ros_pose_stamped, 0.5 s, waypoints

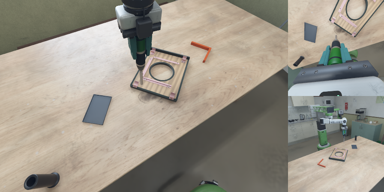R 771 9 300, 2 -2 -100, -19 -98 1, 31. Base. Head -31 59. Camera 500 160 561, 44 -27 -86, -52 -85 0
pose: {position: {x: 0.7715, y: 0.0085, z: 0.2996}, orientation: {x: 0.995, y: -0.098, z: 0.011, w: 0.008}}
gripper: {position: 0.0308}
base: {forward: 0.0000, left: 0.0000, turn_left: 0.000}
head: {pan: -0.546, tilt: 1.033}

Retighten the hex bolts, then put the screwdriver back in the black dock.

pose: {position: {x: 0.7296, y: 0.1544, z: 0.2983}, orientation: {x: 0.978, y: 0.209, z: 0.010, w: 0.003}}
gripper: {position: 0.0001}
